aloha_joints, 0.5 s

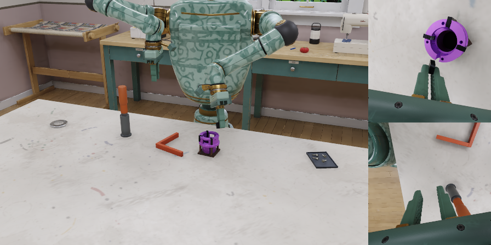R joints 133 49 -124 135 -102 83 -35, 355 -199 242, 0 1 -100, 100 -4 0, 27. L joints 103 17 -121 105 85 -85 -125, 506 91 109, 43 16 -89, -83 -32 -45, 6. Torso joints 307. Base. Camera 1846 183 705, -90 -16 -40, -17 99 -1
[1.806, 0.294, -2.107, 1.838, 1.475, -1.482, -2.184, 0.06, 2.326, 0.851, -2.156, 2.348, -1.772, 1.455, -0.605, 0.24, 0.307, 0.000, 0.000, 0.000]

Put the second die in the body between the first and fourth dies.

[1.780, 0.293, -2.116, 1.824, 1.432, -1.464, -2.207, 0.00, 2.325, 0.851, -2.156, 2.348, -1.772, 1.455, -0.605, 0.24, 0.307, 0.000, 0.000, 0.000]
